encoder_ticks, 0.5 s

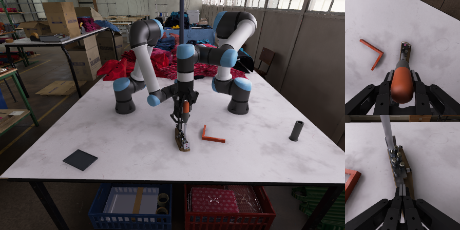R joints 55 26 134 188 125 -133, 348 -10 51, 69 0 -73, -1 -100 0, 0. L joints 32 10 95 105 92 54, 460 15 237, 1 2 -100, 38 -93 -2, 35. Camera 1267 -17 686, -85 -3 -52, -3 100 -1
2677,2340,3574,4186,3466,533,0,2416,2167,3127,3243,3089,2668,35

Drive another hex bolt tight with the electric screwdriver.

2674,2348,3574,4189,3460,531,0,2417,2164,3131,3243,3089,2668,26
